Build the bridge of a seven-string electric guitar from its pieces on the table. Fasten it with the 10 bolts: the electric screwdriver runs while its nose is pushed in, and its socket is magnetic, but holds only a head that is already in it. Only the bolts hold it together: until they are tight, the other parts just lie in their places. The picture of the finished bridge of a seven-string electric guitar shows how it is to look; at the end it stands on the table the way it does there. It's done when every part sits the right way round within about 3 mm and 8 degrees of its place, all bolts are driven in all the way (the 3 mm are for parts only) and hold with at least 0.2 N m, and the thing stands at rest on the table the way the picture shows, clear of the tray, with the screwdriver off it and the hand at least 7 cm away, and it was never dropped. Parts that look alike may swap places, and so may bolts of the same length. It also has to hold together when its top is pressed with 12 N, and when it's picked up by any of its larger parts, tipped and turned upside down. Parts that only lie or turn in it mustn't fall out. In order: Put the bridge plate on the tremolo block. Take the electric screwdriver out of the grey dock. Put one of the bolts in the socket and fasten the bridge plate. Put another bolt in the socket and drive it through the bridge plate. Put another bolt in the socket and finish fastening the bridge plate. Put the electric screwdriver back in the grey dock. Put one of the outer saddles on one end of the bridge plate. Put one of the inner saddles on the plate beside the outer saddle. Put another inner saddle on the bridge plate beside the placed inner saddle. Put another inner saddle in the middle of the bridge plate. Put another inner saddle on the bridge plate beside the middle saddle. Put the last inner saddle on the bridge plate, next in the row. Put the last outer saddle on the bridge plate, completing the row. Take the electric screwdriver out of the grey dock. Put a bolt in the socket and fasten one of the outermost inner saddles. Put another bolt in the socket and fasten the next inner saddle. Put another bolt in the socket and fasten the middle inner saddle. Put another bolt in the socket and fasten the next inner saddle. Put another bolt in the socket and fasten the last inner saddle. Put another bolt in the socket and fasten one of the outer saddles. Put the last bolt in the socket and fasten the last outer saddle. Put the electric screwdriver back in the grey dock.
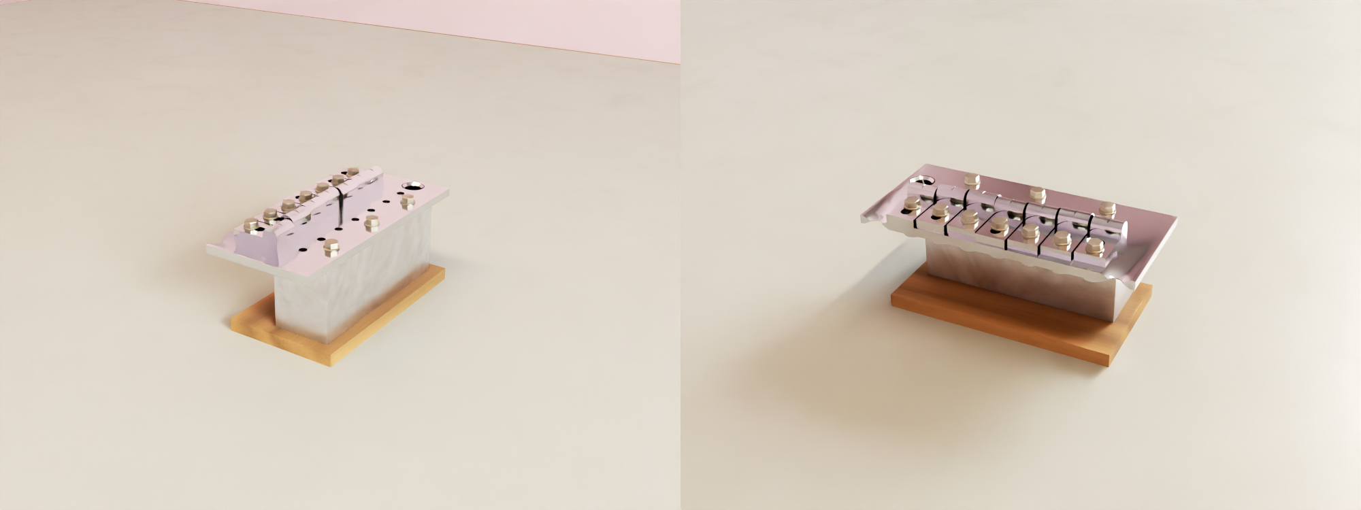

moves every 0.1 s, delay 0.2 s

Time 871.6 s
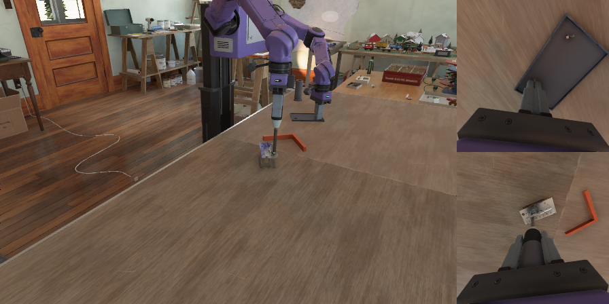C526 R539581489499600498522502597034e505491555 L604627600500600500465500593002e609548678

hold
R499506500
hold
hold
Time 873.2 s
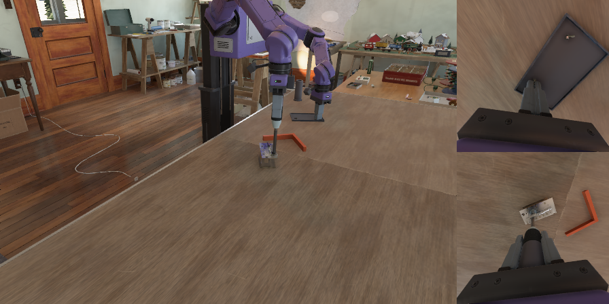C526 R539582489499600498522502598034e505491555 L604627600500600500465500594002e609548678

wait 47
R499504500 L500499499
R499495500 L501493499500498498500
R499484500 L501486498499496495500
R499473500 L502485498497492491500
R500463503 L502488499496488488500
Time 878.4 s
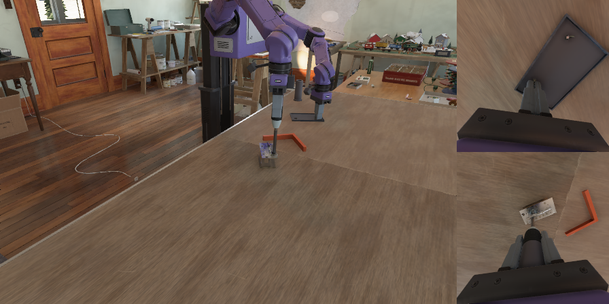C526 R539581489499600498522502597034e505490556 L604626599501600500464500593002e610548678

R506464517503501500500 L501492500494486486500
R513473532507502501500 L500493498492486485500
R520483544510503502500 L499494496491486485500
R525488551510503502500 L499495495490486485500
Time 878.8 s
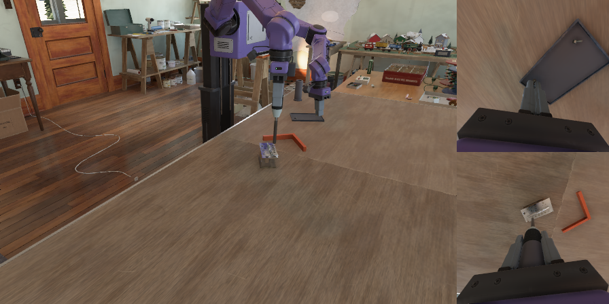C526 R539570492499600501523500597034e503483559 L605621599517598496451512586002e612544679

R526488555509502502500 L499495495489487486500
R526487557508502503500 L498494495488488487500
R526488557507501503500 L497494496486488488500
R527489556505500503500 L497494495485489488500
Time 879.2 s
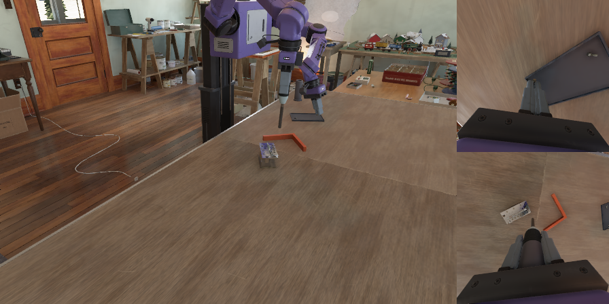C526 R548565509497599512526489596034e506476566 L604620597536593489441532574002e611543678

R526490555503499503500 L497495494484490489500e497505498
R526489556 L496494493483490489500
R524488556500498502500 L495494494482491490500
R523488555498498501500 L495494494481492491500
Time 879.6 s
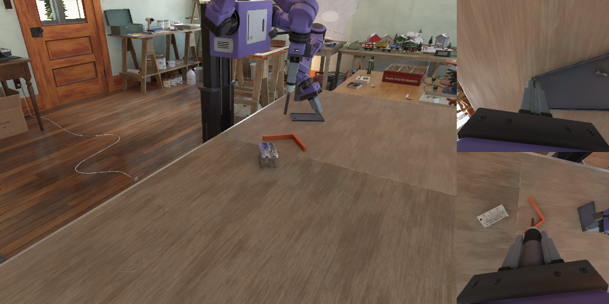C526 R557562529493598517527486595034e510469575 L603618595551583478438553557002e610544677

R523488554496498500500 L495494494481494493500
R525489552495498499500 L495494494480495494500
R526489551494498498500 L495494493479496495500
R526489550493499498500 L494494493478497495500
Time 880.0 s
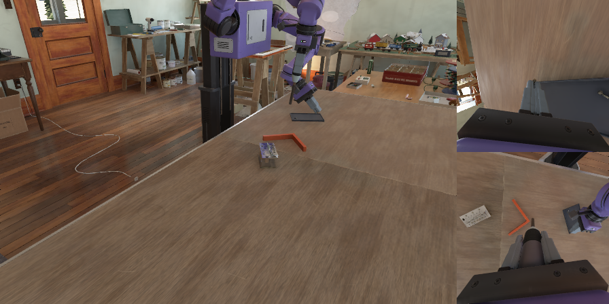C526 R566558549492599513525489596034e512463587 L601616592562570466440571536002e609546676

R524490545493499497500 L494493493478498497500
R520492538493499496500 L493492493478499498500
R515494529494499496500 L493493492478500499500
R511495520496500497500 L492494492478502500500e499512507
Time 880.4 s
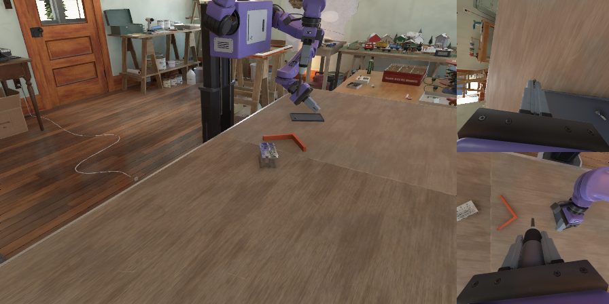C526 R575554566494600504523497597034e514458601 L598614590567555451443581513002e608548677

R506496511498500498500 L491494492479504502500
L492494493479505503500
L491494493479506504500
L491494493480507505500
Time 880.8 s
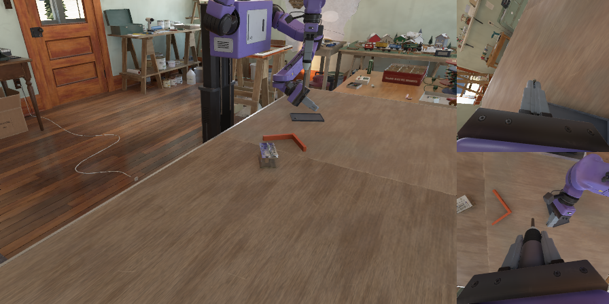C526 R579553573498600499523502597034e514457606 L596612587565541436442581492002e608552679

L491494492481508507500
L491494492481509508500
L491494493482510509500
L490494493484511510500
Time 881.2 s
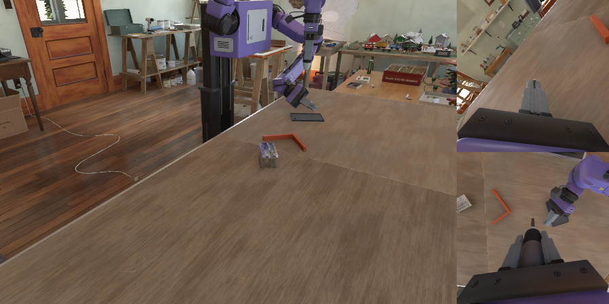C526 R579553573498600499523501597034e514457605 L593611584558529424436574479002e609555682

L489494493486513511500
L489494493487513511500
L489495494488514512500
L489496494489514513500
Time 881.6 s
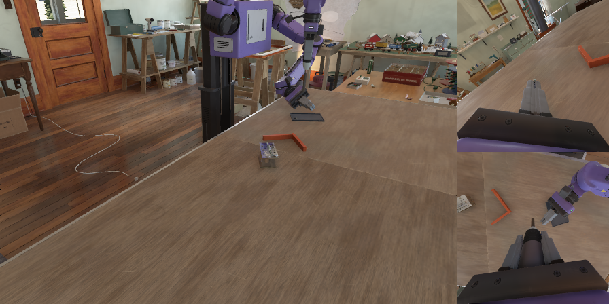C526 R579553573498600499523501597034e514457605 L589609581542517411423558475002e611557687

L488496495491515514500
L488495495493515515500
L488495495495516515500
L488495495497516515500e506496507
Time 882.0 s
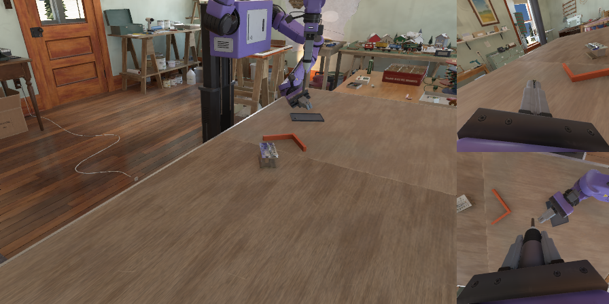C526 R579553573498600499523501597034e514457605 L585607579523510403411542483002e613556690

L489496495499516515500
L489496496500516516500
L489497496502515516500
L489497496503514515500
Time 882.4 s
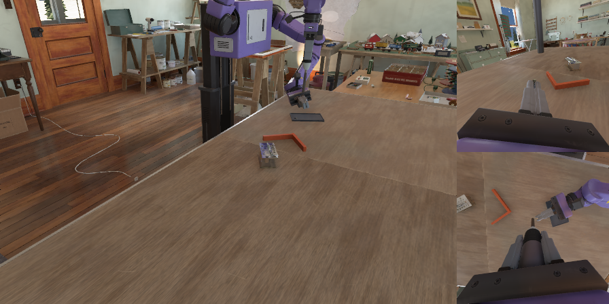C526 R579553573498600499523501597034e514457605 L581605577505508400403525498002e614555691

L489497496505513514500
L490498497505512512500
L494498498504508508500
L497499500502504504500
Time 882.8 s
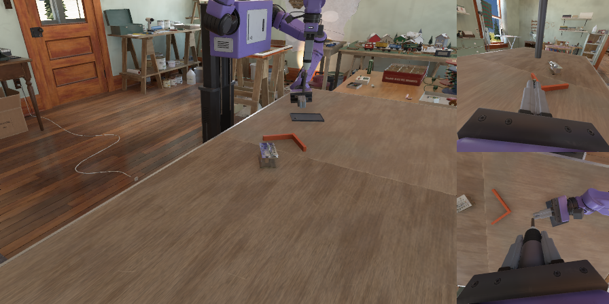C526 R579553573498600499523501597034e514457605 L578604576485510402401506516002e616552691

hold
hold
hold
hold
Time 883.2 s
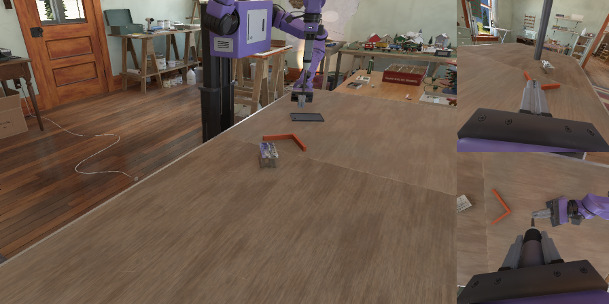C526 R579553573498600499523501597034e514457605 L576604575477512403403498523002e617549690

hold
L500500500500500500509
hold
hold
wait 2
